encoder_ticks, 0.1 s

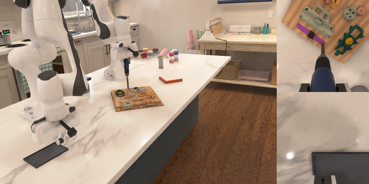R joints -1 19 -24 149 31 15 -46, 422 -580 49, 0 0 -100, -13 -99 0, 2. L joints 5 -32 47 164 33 44 10, 298 119 198, 1 0 -100, -21 -98 -1, 34. Camera 1167 -1151 567, -50 80 -35, 86 51 -6
2036,2266,1774,3743,2396,2224,1522,2,2100,1686,2585,3915,2423,2545,2161,34

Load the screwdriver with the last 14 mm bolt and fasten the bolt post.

2041,2262,1767,3744,2389,2228,1528,0,2102,1690,2587,3920,2429,2533,2160,25
